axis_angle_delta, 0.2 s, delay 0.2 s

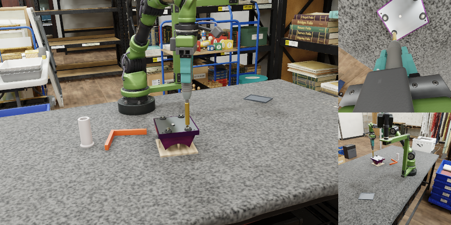R 504 48 251, -2 -2 -100, -86 50 0, 31. Camera 1345 -289 467, -89 29 -34, 33 94 -4

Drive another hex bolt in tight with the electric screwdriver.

position: -0.4 -0.8 0.7; rotation: 0.08 -0.69 -0.72 0.1; gripper: 0.0
